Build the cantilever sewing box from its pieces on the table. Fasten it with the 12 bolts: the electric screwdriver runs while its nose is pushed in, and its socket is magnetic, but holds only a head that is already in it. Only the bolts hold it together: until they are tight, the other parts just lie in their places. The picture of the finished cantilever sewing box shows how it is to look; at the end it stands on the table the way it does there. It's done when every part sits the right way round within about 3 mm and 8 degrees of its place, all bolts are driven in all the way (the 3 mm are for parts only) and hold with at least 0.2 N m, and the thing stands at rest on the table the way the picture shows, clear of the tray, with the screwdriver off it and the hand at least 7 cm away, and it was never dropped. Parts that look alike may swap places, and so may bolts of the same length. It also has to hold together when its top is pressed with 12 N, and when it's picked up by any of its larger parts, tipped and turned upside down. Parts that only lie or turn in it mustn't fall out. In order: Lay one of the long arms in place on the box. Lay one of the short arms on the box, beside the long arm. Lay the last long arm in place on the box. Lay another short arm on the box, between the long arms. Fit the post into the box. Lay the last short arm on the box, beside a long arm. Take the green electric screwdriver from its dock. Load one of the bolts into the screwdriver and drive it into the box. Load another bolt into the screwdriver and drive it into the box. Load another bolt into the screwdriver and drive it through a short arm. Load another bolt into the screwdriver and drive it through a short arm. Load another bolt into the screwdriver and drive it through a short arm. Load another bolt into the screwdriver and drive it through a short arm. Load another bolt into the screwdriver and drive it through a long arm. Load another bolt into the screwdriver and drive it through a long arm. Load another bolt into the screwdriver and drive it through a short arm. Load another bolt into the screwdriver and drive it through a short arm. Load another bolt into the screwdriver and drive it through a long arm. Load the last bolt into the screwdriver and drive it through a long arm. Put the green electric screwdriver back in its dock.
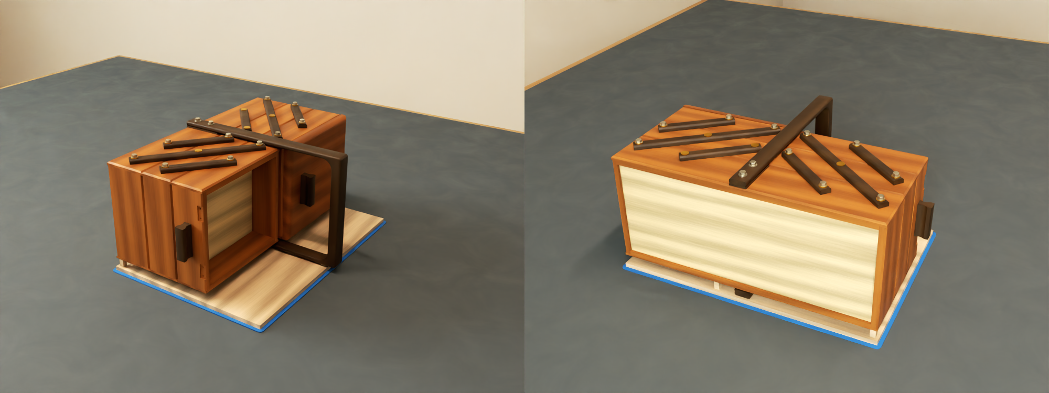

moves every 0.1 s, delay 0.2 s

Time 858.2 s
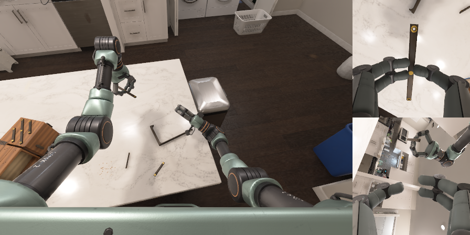C557 R498651366419469549497418443022t500480630i512519631m488519631e551624273 L435641378500600502444502417005t500511629i512490630m488489631e435600301 E500556

L453502479500488500500
L454501478499488500500
L454502478499488500500
L455503478500489500500
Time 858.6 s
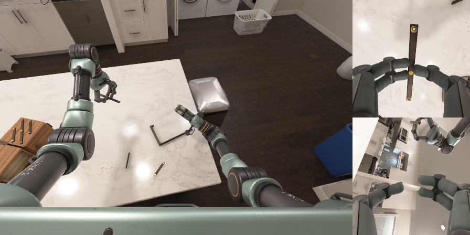C557 R498651366419469549497418443022t500480630i512519631m488519631e551624273 L415643370499600501460501408005t500511629i512490630m488489631e421606295 E500556

L457502479501490500500
L457501479500490501500
L457500479500490501500
L456500478500489500500
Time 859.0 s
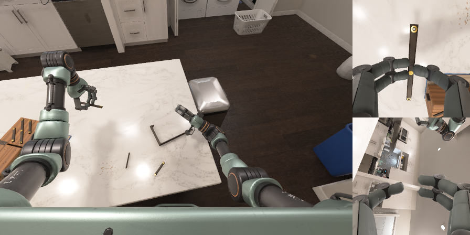C557 R498651366419469549497418443022t500480630i512519631m488519631e551624273 L395644361499600501477501403005t500511629i512490630m488489631e406607286 E500556

L456502476500489500500
L456503474501489500500
L456501474501489500500
L456498474500489500500
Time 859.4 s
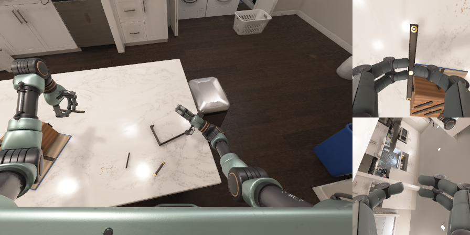C557 R498651366419469549497418443022t500480630i512519631m488519631e551624273 L376645352499600501492500400005t500511629i512490630m488489631e392604277 E500556

L455498474500489500500
L456498474500488500500
L456498472500487500500
L457498471500487500500
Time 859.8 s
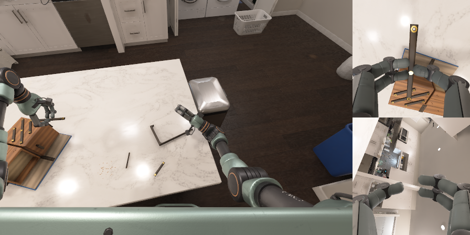C556 R498651367419469549497418443022t500480630i512519631m488519631e551624273 L357646342499600501509501400005t500511629i512490630m488489631e379598267 E500556

L460501470499487500500
L461502469499486500500m500502499
L461502468500486501500
L464503469500486502500
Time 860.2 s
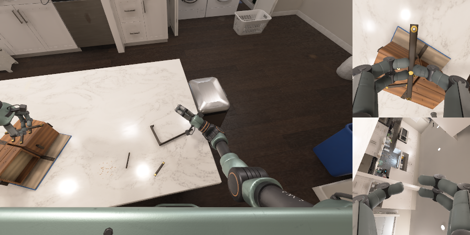C556 R498651367419469549497418443022t500480630i512519631m488519631e551624273 L338646330499600500529500404005t500511629i512490630m488489631e371590259 E500556

L465504468500486502500
L467505468500486502500
L469508469500486502500
L477513475500490502500
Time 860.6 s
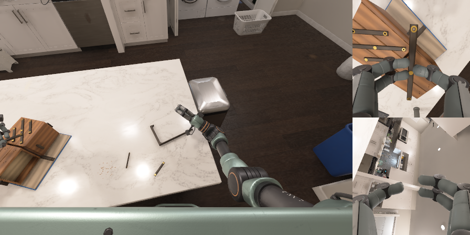C556 R498651367419469549497418443022t500480630i512519631m488519631e551624273 L323648319498600499546500411005t500511629i512490630m488489631e366584253 E500556

L487520482499493502500
L495523490
L500520495500499501500
L502513498i500502499
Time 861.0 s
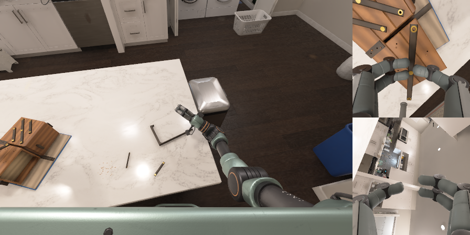C556 R498651367419469549497418443022t500480630i512519631m488519631e551624274 L310655307496600498562501422005t500511629i512490630m488489631e366583252 E500556

L501505498
hold
hold
hold
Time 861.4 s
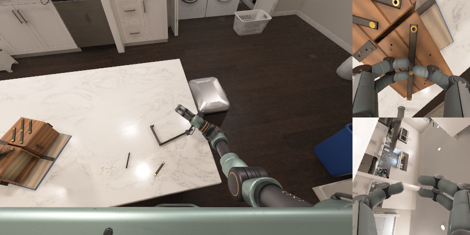C556 R498651367419469549497418443022t500480630i512519631m488519631e551624273 L310662306495600498563501422005t500511629i512489630m488489631e367586253 E500556

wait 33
L502500499
L501502499
L501503499
L501502500
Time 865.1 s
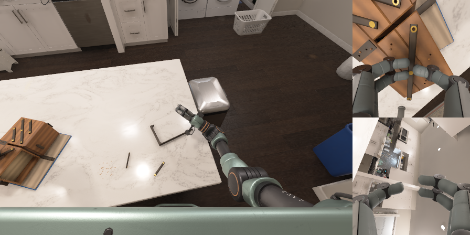C556 R498651367419469549497418443022t500480630i512519631m488519631e551624273 L310662306495600498563502422005t500511629i512489630m488489631e367586254 E500556

L500501499
L500500499
L501500499
L501500499
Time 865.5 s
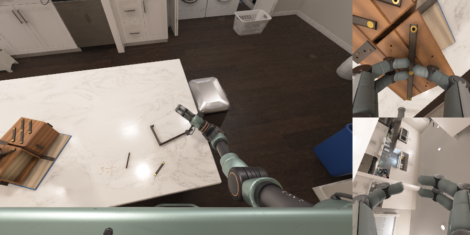C556 R498651367419469549497418443022t500480630i512519631m488519631e551624273 L309663306495600498563501422005t500511629i512489630m488489631e368587256 E500556

L501500498
L502500498
L502500498
L502501498
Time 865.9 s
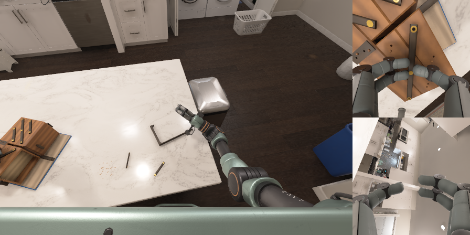C556 R498651367419469549497418443022t500480630i512519631m488519631e551624273 L309664307495600498563502422005t500511629i512489630m488489631e369587257 E500556

hold
L501498499
Lt500498499
hold
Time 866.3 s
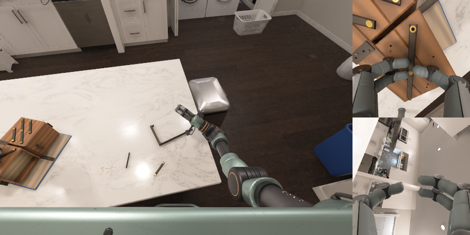C556 R498651367419469549497418443022t500480630i512519631m488519631e551624273 L309664307495600498563502422005t500511629i512489630m488489631e369587257 E500556

hold
hold
hold
hold
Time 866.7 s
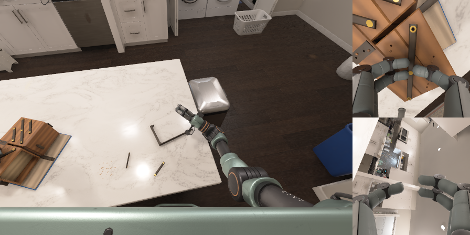C556 R498651367419469549497418443022t500480630i512519631m488519631e551624273 L309664307495600498563501422005t500511629i512489630m488489631e369587257 E500556

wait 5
Lm500503498
hold
hold
hold
hold
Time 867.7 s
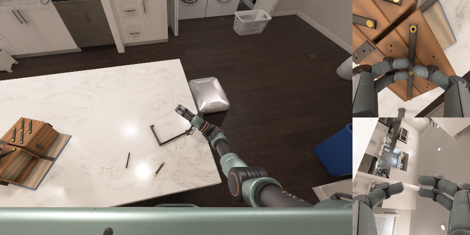C556 R498651367419469549497418443022t500480630i512519631m488519631e551624273 L309664307495600498563502422005t500511629i512489630m488489631e369587257 E500556

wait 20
L502499498
L503499498
L504500498
hold
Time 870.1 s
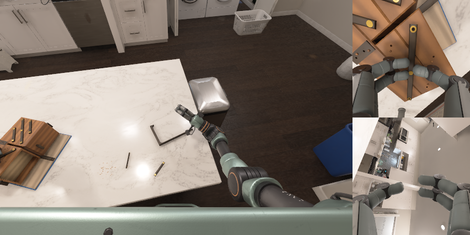C556 R498651367419469549497418443022t500480630i512519631m488519631e551624273 L309664307495600498563502422005t500511629i512489630m488489631e369587256 E500556

hold
hold
L503499498
hold
L502500498
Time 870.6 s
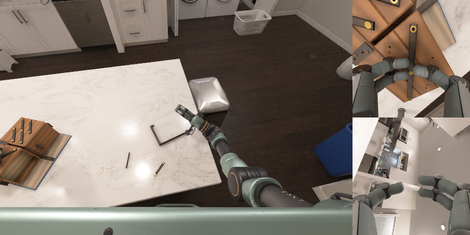C556 R498651367419469549497418443022t500480630i512519631m488519631e551624273 L309665306495600498563502422005t500511629i512489630m488489630e369587256 E500556

Li500503499
hold
hold
hold
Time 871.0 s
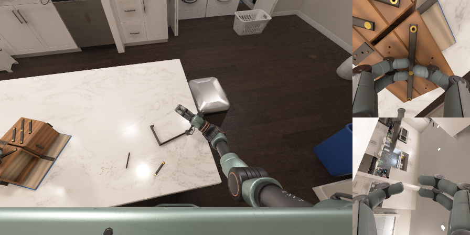C556 R498651367419469549497418443022t500480630i512519631m488519631e551624273 L310665306495600498563502422005t500511629i512489630m488489630e368587255 E500556

hold
hold
hold
hold
hold
hold
hold
hold
hold
hold
Lm500502499
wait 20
Li500503498
L502499498
L502498499
L501496499
L501495499
L501495499
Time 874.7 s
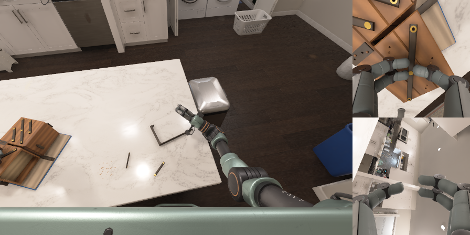C556 R498651367419469549497418443022t500480630i512519631m488519631e551624273 L310665306495600498563502422005t500511629i512489630m488489630e369587255 E500556

hold
hold
Li500503499
hold
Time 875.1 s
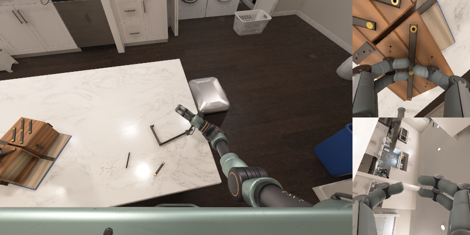C556 R498651367419469549497418443022t500480630i512519631m488519631e551624273 L310664307495600498563501422005t500511629i512489630m488489630e368587255 E500556

hold
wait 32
Li500503498
hold
hold
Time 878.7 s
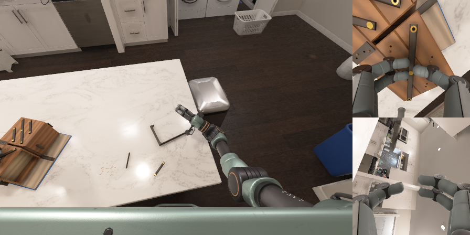C556 R498651367419469549497418443022t500480630i512519631m488519631e551624273 L310664307495600498563502422005t500511629i512489630m488489630e368587255 E500556

hold
L501498498m500501500
L501499498
L501500498
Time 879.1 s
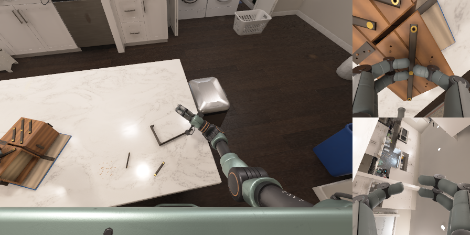C556 R498651367419469549497418443022t500480630i512519631m488519631e551624273 L310664307495600498563502422005t500511629i512490630m488489630e368587255 E500556

L502501499
L502501499
hold
L501500498
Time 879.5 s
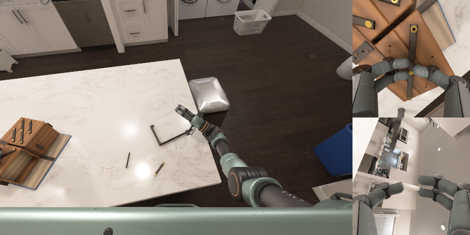C556 R498651367419469549497418443022t500480630i512519631m488519631e551624273 L309664306495600498563502422005t500511629i512490630m488489631e369587256 E500556

L502501498
L502502498
L501498498i500502500m500502499
hold
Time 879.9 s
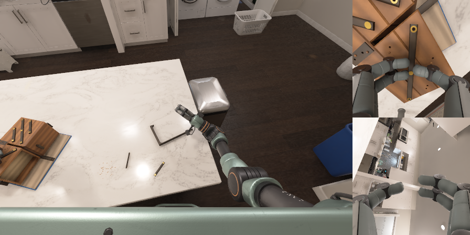C556 R498651367419469549497418443022t500480630i512519631m488519631e551624273 L309665307495600498563502422005t500511629i512489630m488489631e369587256 E500556

hold
hold
Li500502499
hold
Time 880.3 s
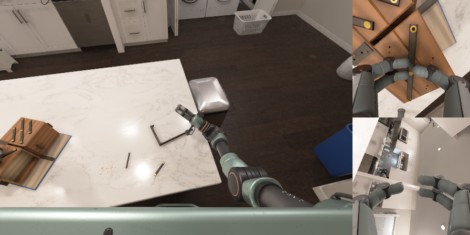C556 R498651367419469549497418443022t500480630i512519631m488519631e551624273 L310665306495600498563501422004t500511629i512490630m488489631e369587256 E500556

hold
hold
Li500503499
hold
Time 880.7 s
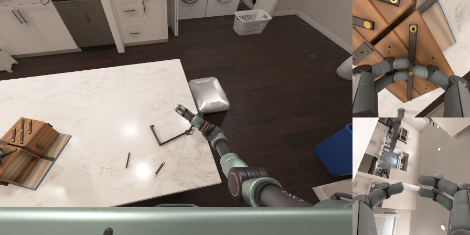C556 R498651367419469549497418443022t500480630i512519631m488519631e551624273 L309665306495600498563502422004t500511629i512490630m488489631e369587256 E500556

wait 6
Li500503498
hold
hold
hold
hold
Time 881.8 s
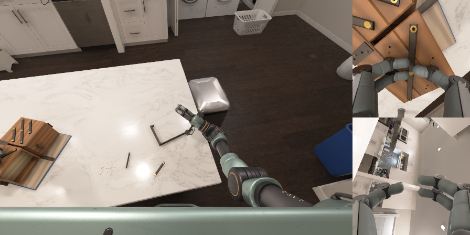C556 R498651367419469549497418443022t500480630i512519631m488519631e551624273 L309665306495600498563502422004t500511629i512490630m488489631e369587256 E500556

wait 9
Lm500501500
hold
hold
Lt500498499
hold
hold
hold
hold
hold
hold
Lt500499500i500502499
L502499498t500501500i500499500m500499500
Lt500502500i500498500m500498500
Lt500503500i500497500m500497500
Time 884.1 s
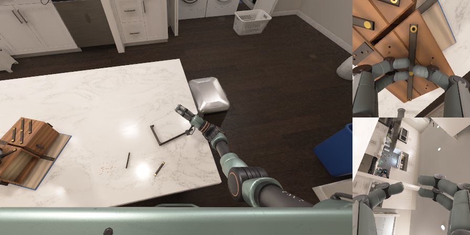C556 R498651367419469549497418443022t500480630i512519631m488519631e551624273 L309665306495600498563502422004t500511629i512490630m488489631e369587256 E500556

Lt500504500i500496500m500496500
hold
hold
Lt500501500
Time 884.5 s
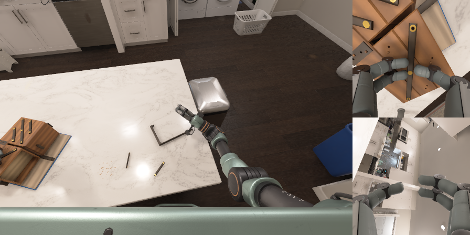C556 R498651367419469549497418443022t500480630i512519631m488519631e551624273 L310665306495600498563502422010t500514629i512487630m488487631e369587256 E500556

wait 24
Lt500502500i500499500m500499499
L501498499
L501497499i500498501m500499500
L501495499i500499500
L501493498t500502500i500498500m500498500
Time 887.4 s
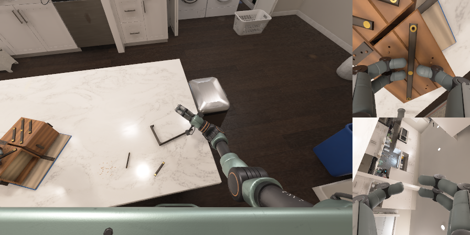C556 R498651367419469549497418443022t500480630i512519631m488519631e551624273 L309665306495600498563502422016t500517629i512484630m488484630e369587256 E500556

L501490499
L501487500t500502501i500498500m500498500
L501485499
L501484499t500501500i500498500m500498500
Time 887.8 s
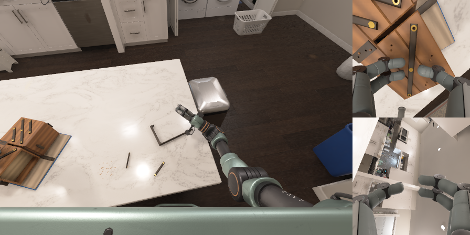C556 R498651367419469549497418443022t500480630i512519631m488519631e551624273 L309662307495600498563502422019t500519629i512483631m488483630e368586255 E500556

L502484499t500501500i500499500m500499500
L503485499
L502489499
L501493498
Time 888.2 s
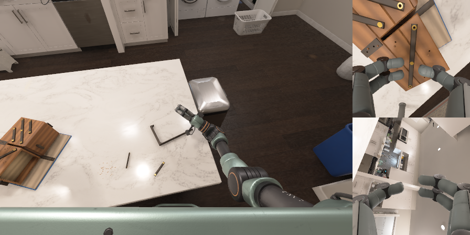C556 R498651367419469549497418443022t500480630i512519631m488519631e551624273 L309656307495600498563502422022t500520629i512481631m488481630e366584252 E500556

hold
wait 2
L502498499
hold
hold
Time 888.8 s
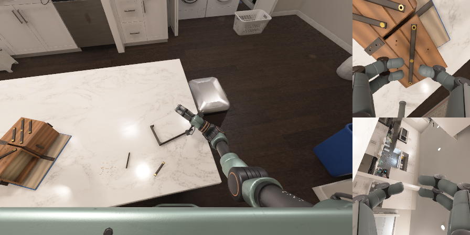C556 R498651367419469549497418443022t500480630i512519631m488519631e551624273 L309654307495600498563502422022t500520630i512481631m488481630e365582251 E500556

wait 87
L506497500500503499500
L516495503499510498500
L526493506498516497500
L536492508497521496500
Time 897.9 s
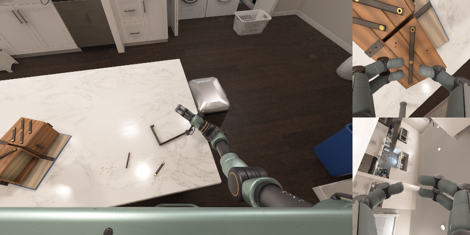C556 R498651367419469549497418443022t500480630i512519631m488519631e551624273 L311653307496600498560501420022t500520630i512481631m488481630e365582251 E500556

L542494510497524495500
L546498511498526494500
L548502511499528494500
L547504509499528495500
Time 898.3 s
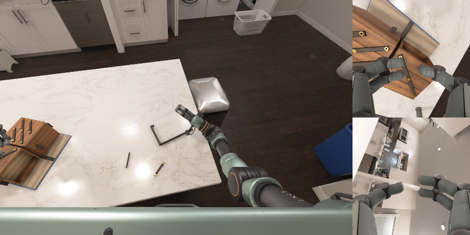C556 R498651367419469549497418443022t500480630i512519631m488519631e551624273 L327651311501600494530494405022t500520630i512481631m488481630e364581247 E500556

L548507506500528496500
L549510504501527496500
L550511501501525497500
L551511500501523498500
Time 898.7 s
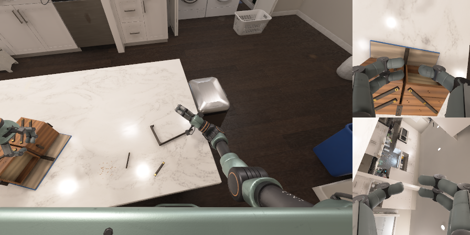C556 R498651367419469549497418443022t500480630i512519631m488519631e551624273 L347654314504600492488493401022t500520630i512481631m488481630e365585245 E500556

L552512499502523498500
L548512500503521499500
L547513500504520499500
L546513500504520499500
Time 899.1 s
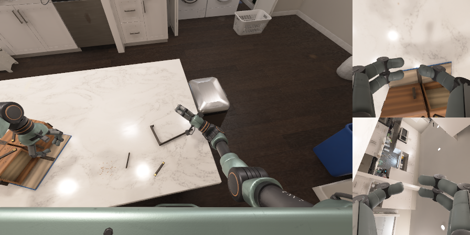C556 R498651367419469549497418443022t500480630i512519631m488519631e551624273 L368660314504600493454496411022t500520630i512481631m488481630e368591242 E500556

L547514500504521500500
L548514501505521500500
L549514500505521499500
L550513499505522499500
